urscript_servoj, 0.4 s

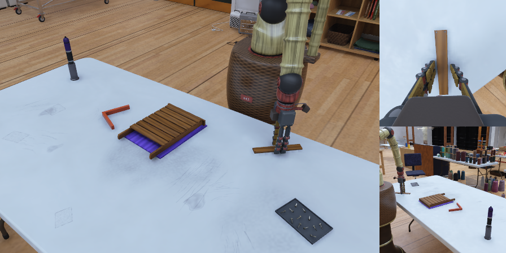R joints -34 16 53 95 1 16 80, 399 251 23, 1 1 -100, -73 -69 -1, 44. Torso joints 261. Base. Camera 1427 565 828, -66 -48 -58, -59 81 0
servoj([-0.5924, 0.2783, 0.9296, 1.6533, 0.0161, 0.2711, 1.3921])
rq_move(171)
set_torso([0.261])
set_base([0.000, 0.000, 0.0000])

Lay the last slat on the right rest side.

servoj([-0.5947, 0.2831, 0.9269, 1.6488, 0.0124, 0.2782, 1.3978])
rq_move(206)
set_base([0.000, 0.000, 0.0001])
